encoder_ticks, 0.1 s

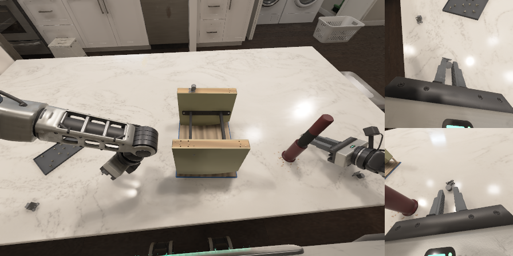R joints 5 78 -54 74 28 32 -139, 412 -492 793, 80 34 -50, 39 -92 0, 22. L joints 75 28 -118 107 62 -106 -30, 337 239 824, 3 69 -72, 87 -37 -32, 14. Torso joints 442. Base. Head -4 53. Camera 114 -5 1307, 60 -4 -80, -7 -100 0
2105,2935,1429,2887,2361,2411,472,22,2903,2363,703,3268,2754,843,1701,14,442,0,0,2048,2003,2650

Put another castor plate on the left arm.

2106,2933,1429,2885,2360,2411,472,22,2953,2336,726,3224,2912,868,1531,0,443,0,0,2048,2003,2649
